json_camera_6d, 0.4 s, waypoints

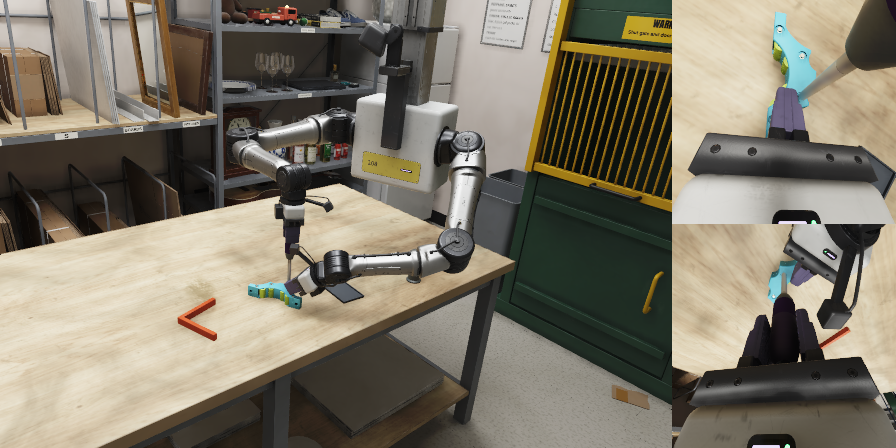R -126 33 1507, -7 92 39, 24 40 -89, 29. L -129 182 1540, -76 38 52, 42 -33 85, 0. Base. Camera 834, 7 -92 -39
{"right": {"position": [-0.126, 0.033, 1.507], "rotation": [0.969, -0.031, 0.246, 0.238, 0.396, -0.887], "gripper": 0.029}, "left": {"position": [-0.129, 0.182, 1.540], "rotation": [-0.494, -0.864, -0.096, 0.416, -0.331, 0.847], "gripper": 0.000}, "base": [0.000, 0.000, 0.000]}

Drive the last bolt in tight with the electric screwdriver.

{"right": {"position": [-0.129, 0.033, 1.510], "rotation": [0.969, -0.032, 0.245, 0.238, 0.397, -0.886], "gripper": 0.000}, "left": {"position": [-0.128, 0.190, 1.545], "rotation": [-0.506, -0.858, -0.092, 0.417, -0.337, 0.844], "gripper": 0.000}, "base": [0.000, 0.000, 0.000]}
